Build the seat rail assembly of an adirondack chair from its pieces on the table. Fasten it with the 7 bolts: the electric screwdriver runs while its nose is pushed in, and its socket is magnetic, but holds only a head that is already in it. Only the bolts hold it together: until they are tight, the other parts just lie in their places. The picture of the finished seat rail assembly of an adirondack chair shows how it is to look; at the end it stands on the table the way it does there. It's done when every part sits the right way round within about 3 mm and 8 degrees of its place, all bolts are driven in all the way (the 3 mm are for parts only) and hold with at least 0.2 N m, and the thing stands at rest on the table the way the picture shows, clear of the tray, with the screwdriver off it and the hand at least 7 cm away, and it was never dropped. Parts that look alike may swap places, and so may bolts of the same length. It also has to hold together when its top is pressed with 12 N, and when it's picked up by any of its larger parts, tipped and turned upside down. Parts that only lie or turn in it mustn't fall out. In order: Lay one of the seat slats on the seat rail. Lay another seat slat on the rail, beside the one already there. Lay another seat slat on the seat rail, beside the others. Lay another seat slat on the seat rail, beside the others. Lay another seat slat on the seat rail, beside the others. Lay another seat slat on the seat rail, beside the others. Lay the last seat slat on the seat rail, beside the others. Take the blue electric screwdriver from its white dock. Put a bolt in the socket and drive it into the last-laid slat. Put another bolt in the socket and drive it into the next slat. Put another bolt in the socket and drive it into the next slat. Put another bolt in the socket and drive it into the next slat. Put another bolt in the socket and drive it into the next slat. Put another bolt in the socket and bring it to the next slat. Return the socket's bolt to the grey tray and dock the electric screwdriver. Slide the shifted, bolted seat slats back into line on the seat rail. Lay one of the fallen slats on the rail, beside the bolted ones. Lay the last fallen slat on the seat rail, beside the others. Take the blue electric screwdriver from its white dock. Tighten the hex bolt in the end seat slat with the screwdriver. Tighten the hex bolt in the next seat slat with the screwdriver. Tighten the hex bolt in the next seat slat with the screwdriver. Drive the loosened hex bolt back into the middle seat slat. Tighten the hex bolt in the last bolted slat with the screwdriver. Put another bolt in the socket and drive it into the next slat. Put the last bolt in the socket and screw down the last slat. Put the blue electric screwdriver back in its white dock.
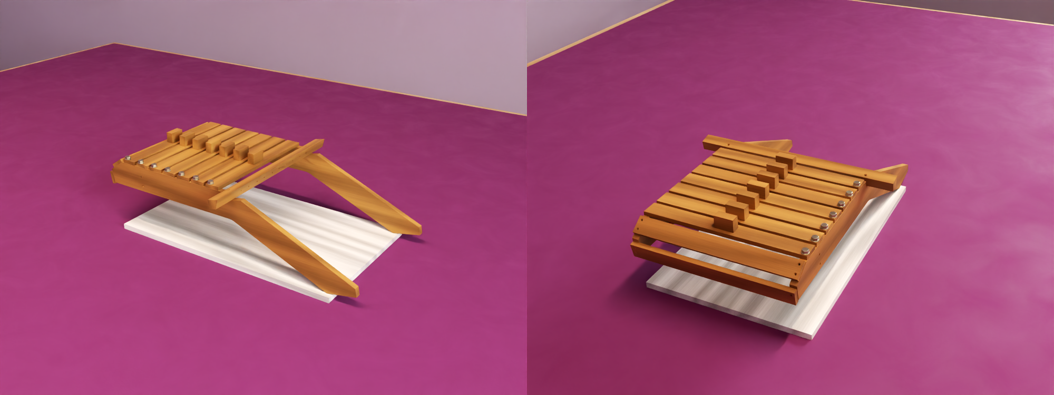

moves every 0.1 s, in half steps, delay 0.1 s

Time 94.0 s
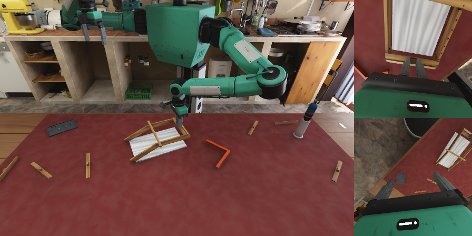C537 R403560483500600500585500448110e350546547 L503651441501600500460500592017e586573408

hold
hold
hold
hold
hold
hold
hold
hold
hold
hold
hold
hold
hold
hold
hold
hold
hold
hold
hold
hold
hold
hold
hold
hold
L504500503
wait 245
L501500502500500500515
hold
hold
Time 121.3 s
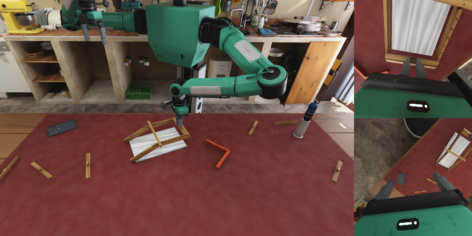C537 R403560483500600500585500448110e350546547 L503651441501600500460500592031e586573408

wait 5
L500498500
L501490502
L501480502
L509472500500496500500
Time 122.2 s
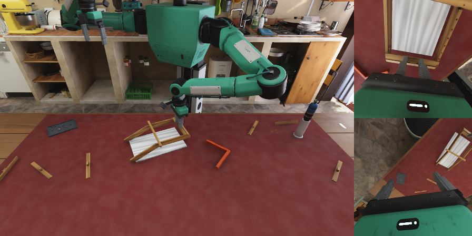C537 R403560483500600500585500448110e350546547 L503650441501600501460500592032e587572408

L522468496500494500500
L542468491500488500500
L557472486499482498500
L573486480499476498500
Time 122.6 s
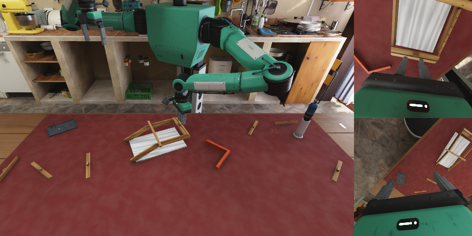C537 R403560483500600500585500448110e350546547 L509644439501600501454500589032e597568411

L586500476500472500500e597472549
L601506474500468500500
L606504471498468501500
L606504471500468500500
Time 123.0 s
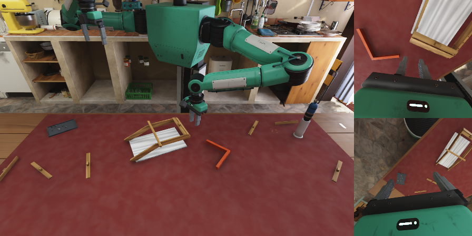C537 R403560483500600500585500448110e350546547 L528644433501600501436500577032e619561424

L603502470499468498500
L604504467499468498500
L606506467498468501500
L607506468498468501500
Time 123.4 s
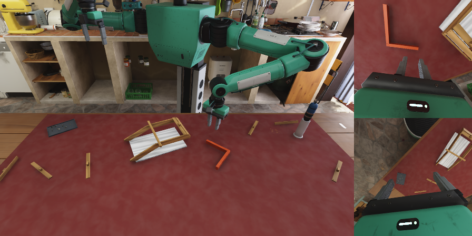C537 R403560483500600500585500448110e350546547 L551645426501600501420501560032e637554443

L605506469499468498500
L601506469499468498500
L601504469500468500500e532476567
L603504470498470501500
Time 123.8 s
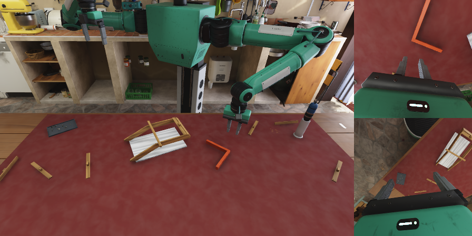C537 R403560483500600500585500448110e350546547 L573647419501600500408501539032e646547459

L608506470497468499500
L607508473499468498500e517484549
Re500496500 L604510476500468500500
L602508473500468500500e510494535
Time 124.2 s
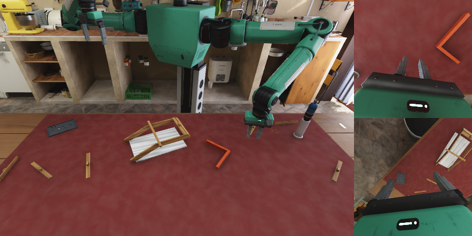C537 R403560483500600500585500448110e350546547 L596649413501600500401501517032e650542470

Re499496503 L605504469499468498500
L602504467499468498500e507508523
L599498466497468499500
L597506466498468501500
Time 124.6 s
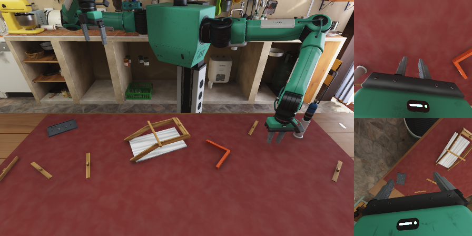C537 R403560483500600500585500448110e350546547 L618650406501600500400501493032e651542475

L596506465498468501500
L600508467499468498500e500510491
L604506472499468498500
L602504473499468498500
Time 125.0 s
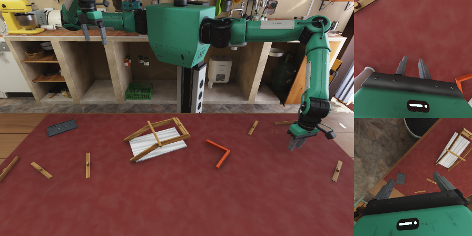C537 R403560483500600500585500448110e350544548 L639652398500600500405500469032e651543474

L603502470499468498500e493516477
L600500467500468500500
L601502471500470500500
L602504473497470499500
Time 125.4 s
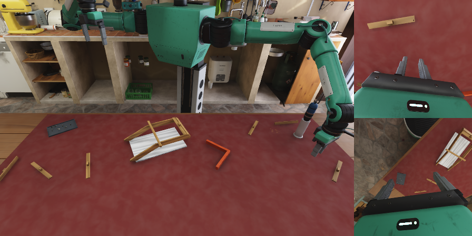C537 R403560483500600500585500448110e350546547 L661653391500600501415500448032e649547468

L597512475499470498500
L580522477499474498500
L560530478499480498500
L539530484499488498500e463520429
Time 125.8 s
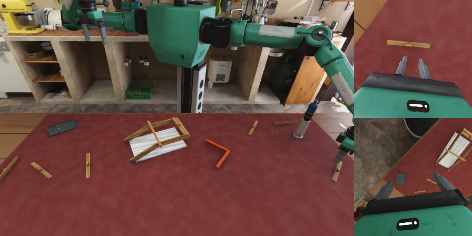C537 R403560483500600500585500448110e350546547 L680657386500600500427500432032e644552454

L521528492499494498500
L509522500499496498500
L503516505
hold
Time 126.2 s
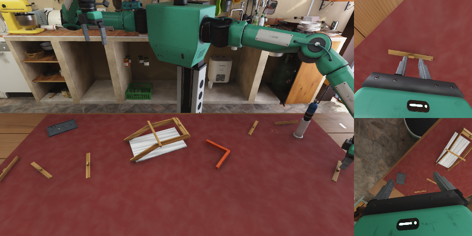C537 R403560483500600500585500448110e350545548 L684663384500600500430500428032e639554446

hold
L499498503
hold
hold
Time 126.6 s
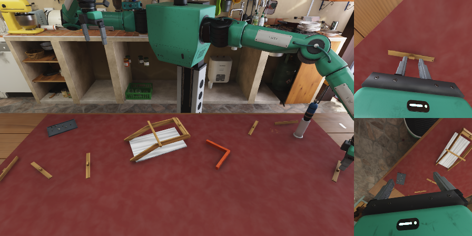C537 R403560483500600500585500448110e350545548 L684664384500600500430500428032e639555446

hold
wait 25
L499500503
L500510504
L501520506
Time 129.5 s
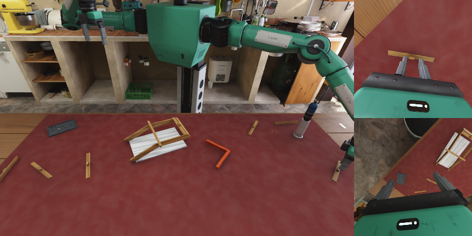C537 R403560483500600500585500448110e350545548 L684665384500600500430500428032e638555445

L499526507500498500500
L499526507500498500490
L498522505e490520489
L500512504
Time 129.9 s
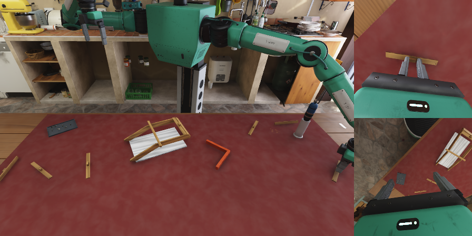C537 R403560483500600500585500448110e350546548 L684671385500600500431500428022e636559442

L502504504
hold
hold
L498496501499500498486
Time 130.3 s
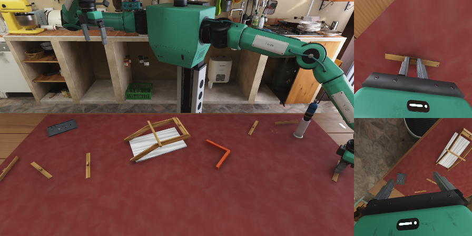C537 R403560483500600500585500448110e350546547 L684672385500600500431500428022e635560441

hold
L499496503
hold
hold
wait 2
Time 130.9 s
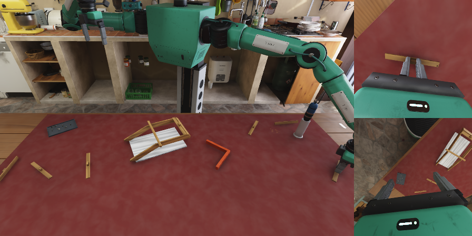C537 R403560483500600500585500448110e350546547 L684672385501600500431501428017e636559442

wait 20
L499496503
L497488504
L494480505
L490470507499502503500
L479464512501506502500
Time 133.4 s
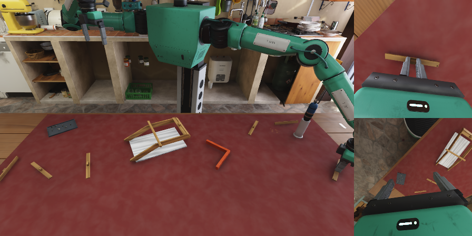C537 R403560483500600500585500448110e350546547 L683668386500600500431500428017e639556446

L459464517500512500500e532464553
L440466522500518500500
L421470525500524500500e526460554
Re501504497 L408476526500528500500
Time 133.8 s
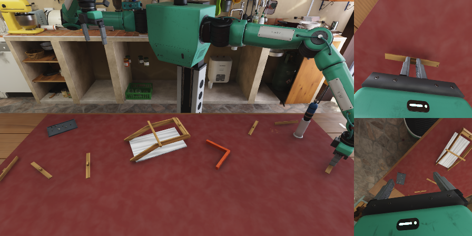C537 R403560483500600500585500448110e350545548 L672662389501600500422501437017e646548458

L400482528499530503500e514468538
L399488531501532502500
L397486530501532502500
L399486529500530500500
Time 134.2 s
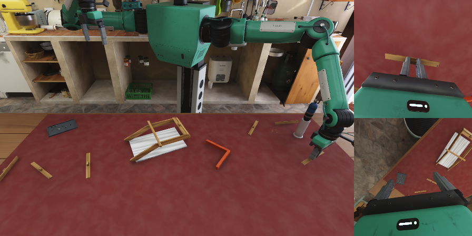C537 R403560483500600500585500448110e350545548 L650659395500600500410500457017e648542466

L398484532500530500500
L397484534501532502500e502490514
L400484533501530502500
L401486530501530502500
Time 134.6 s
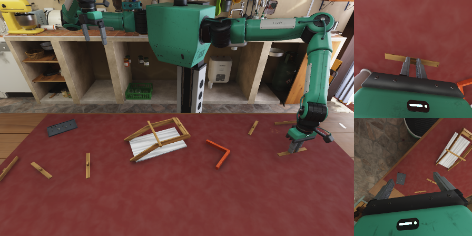C537 R403560483500600501585500448110e350546547 L629656401500600500402500478017e649539469

L399486529501532502500
L399488529500532500500e497508490
L401486530500530500500
L404484531500530500500
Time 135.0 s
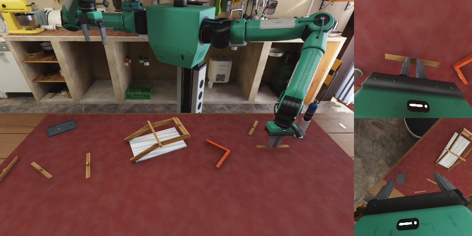C537 R403560483500600501585500448110e350546547 L608653407500600499400500501017e649539467

L400484533501532502500
L398486532501532502500
L398486532500530500500
L398486532500530500500
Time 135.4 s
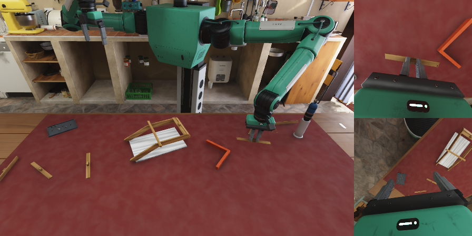C537 R403560483500600500585500448110e350546547 L586650413500600499403500524017e647542461

L395486531500530500500
L395488531500530500500
L398492532500530500500
L396492533501532502500
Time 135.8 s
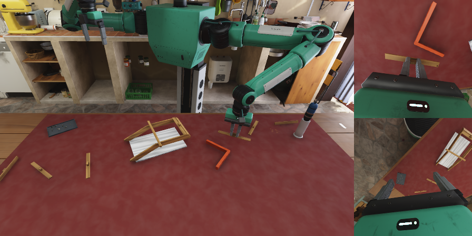C537 R403560483500600500585500448110e350546547 L564648420500600499411501545017e641551450

L394490533501532502500
L393486532500532500500e440550422
L399484531500530500500
L401482530500532500500
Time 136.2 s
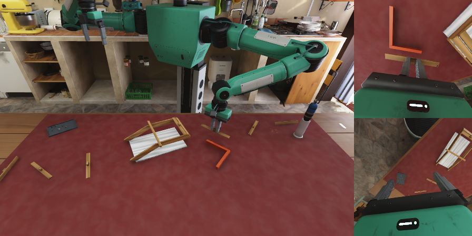C537 R403560483500600500585500448110e350545547 L542646426500600500424500565017e630561434

L399484531500532500500e417548425
L399486529500530500500
L398486532500530500500
L398486533501530502500
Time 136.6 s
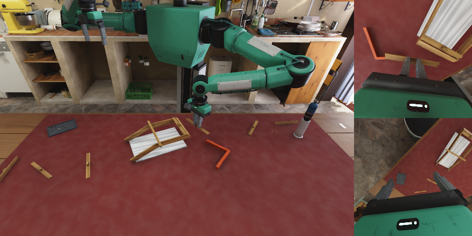C537 R403560483500600500585500448110e350546547 L520643432500600500440500580017e610571419

L404490531501528502500
L416500525500526500500e400528457
L435514522500520500500
L457524516498514501500
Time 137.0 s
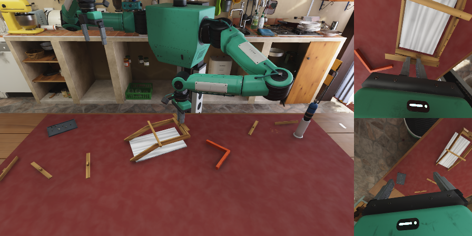C537 R403560483500600500585500448110e350546547 L502643438500600500456500590017e590578410

L478530510
L493528503501502502500
L498518501
L499508498
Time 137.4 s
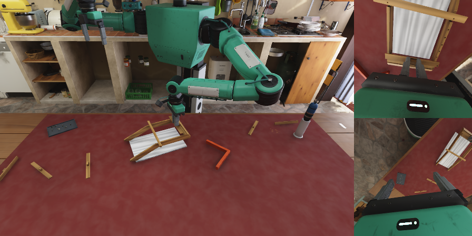C537 R403560484500600500585500448110e350546547 L499649439499600500459500591017e586581410

L499504498
L500504500
hold
L503500501
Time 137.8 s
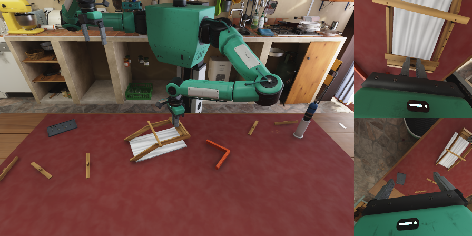C537 R403560483500600500585500448110e350546547 L498650438499600500459500591017e586582410

hold
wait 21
L501500502
L501504502
L502506504
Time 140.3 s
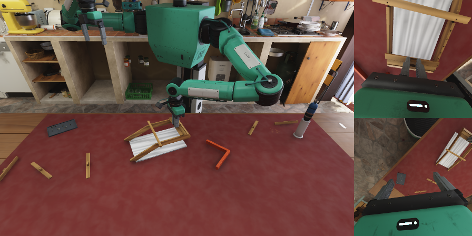C537 R403560483500600500585500448110e350546547 L499650438499600500459500591017e586582410

L503508501
L503508501
hold
L501502502
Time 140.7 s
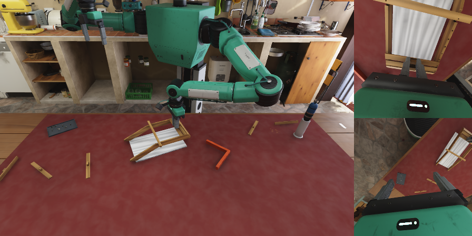C537 R403560483500600500585500448110e350546547 L499652438499600500459500591017e587583410

L501502502500500500500
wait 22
L500500504
hold
hold
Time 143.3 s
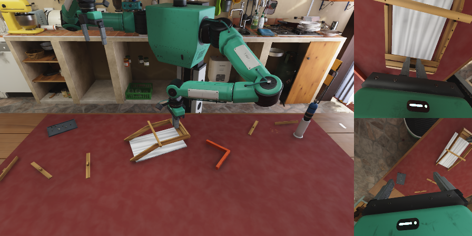C537 R403560483500600500585500448110e350546547 L499652439500600500459500591017e586583410

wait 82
L501500502500500500515
hold
hold
hold
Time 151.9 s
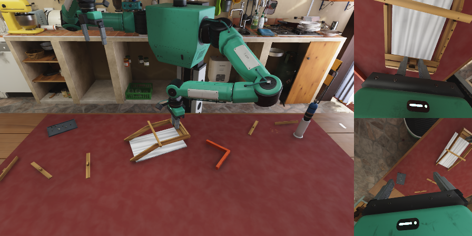C537 R403560483500600500585500448110e350546547 L499652439500600500459500591032e586583410

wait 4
L501496502
L501488502
L502478499
L504468494500496500500
L512464483500488500500
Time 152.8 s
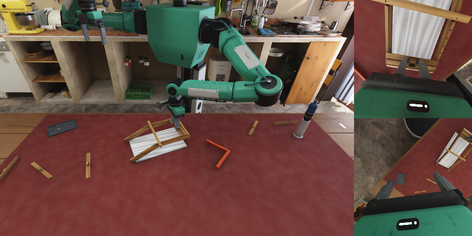C537 R403560483500600500585500448110e350546547 L499649438500600500459500591032e587581410

L525466470500478500500
L540474454500470500500
L552484437500460500500e564466518
L560494427500452500500
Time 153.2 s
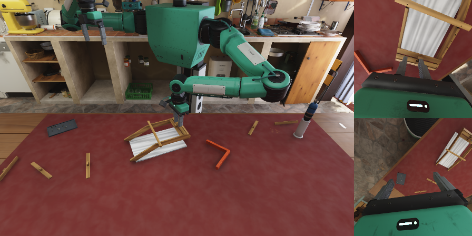C537 R403560483500600500585500448110e350546547 L505643430499600500444500583032e597575413

L566498420500448500500
L566500417500448500500
L567500414500450500500
L565498418499452498500
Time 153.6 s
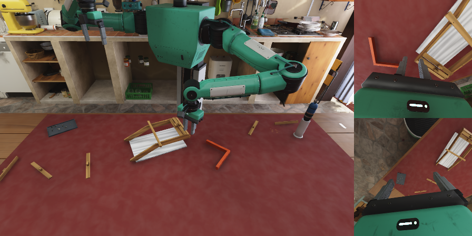C537 R403560483500600500585500448110e350546547 L518643413499600500417499556032e611570419

L555496429497458499500
L542496444497466499500
L529498464500476500500
L518498478500486500500
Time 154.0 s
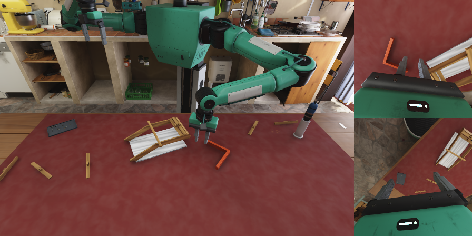C537 R403560483500600500585500448110e350546547 L529642399500600500405500530032e617567423

L508498489
L502498499
hold
hold
hold
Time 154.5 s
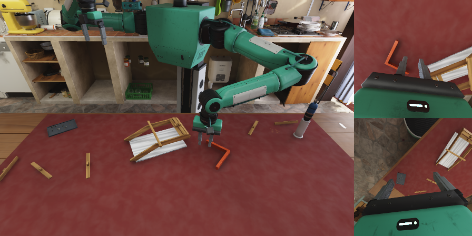C537 R403560483500600500585500448110e350546547 L531643396500600500404500526032e618567424

hold
B500499502
B500496508
B501492519
B502488531
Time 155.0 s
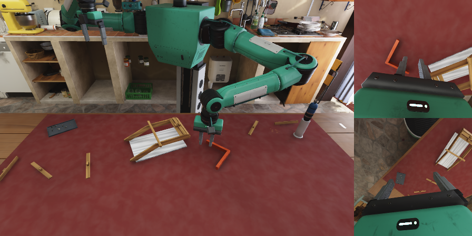C537 R404560481500600500587500450110e348546543 L533643398500600500403500524032e619567427

B503483541
B503478551
B504475560
B505473568
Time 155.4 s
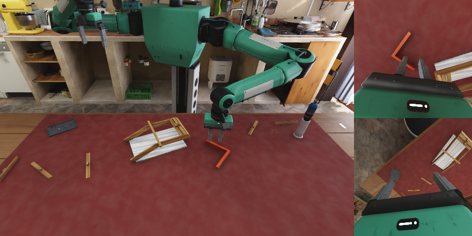C537 R406560470500600500593500463110e343546523 L547643406500600500400500510032e628567447

B506470574
B506468578
B506467581
B506468581
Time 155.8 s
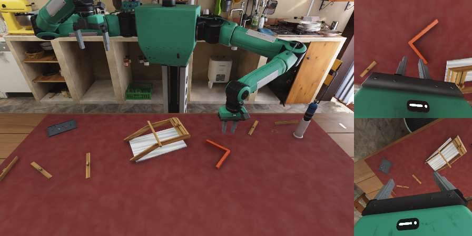C537 R414560452500600500599500485110e340546490 L565643421500600500401500487032e634567480

B506467581
B506469576
B505471572
B505474566
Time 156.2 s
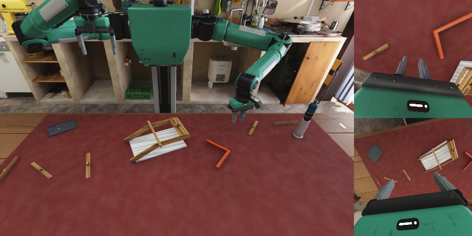C537 R425560437500600500600500508110e345546457 L579643441500600500406500465032e634567515

B504476558
B503480549
B502484538
B502489527
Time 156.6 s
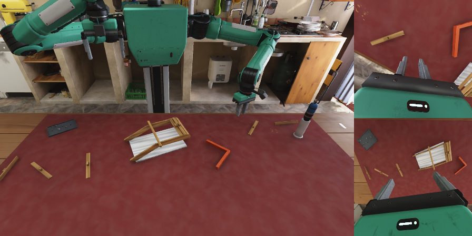C537 R434560429500600500597500523110e351546437 L586643456500600500413500451032e629567536

B501493516
hold
hold
hold
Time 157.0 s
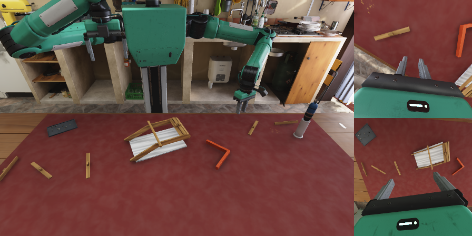C537 R436560427500600500597500525110e353546433 L587643459500600500414500449032e628567540

hold
hold
hold
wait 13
L503500501500498500500
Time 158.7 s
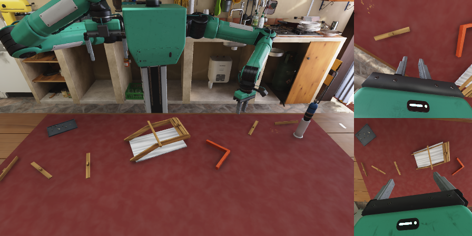C537 R436560427500600500597500525110e353546433 L587643459500600500414500449032e628567540

L511502504500494500500
L525508506500488500500
L546518507500480500500
L565528506500472500500
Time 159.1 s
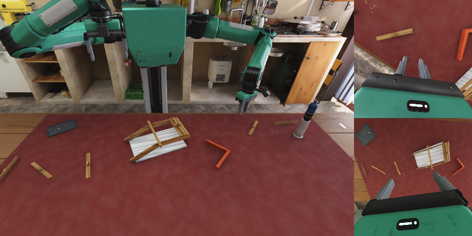C537 R436560427500600500597500525110e353546433 L593645459500600500419500442032e628567543

L577534507499464498500
L579538508499462498500
L571548508499468498500
L553552508499476498500
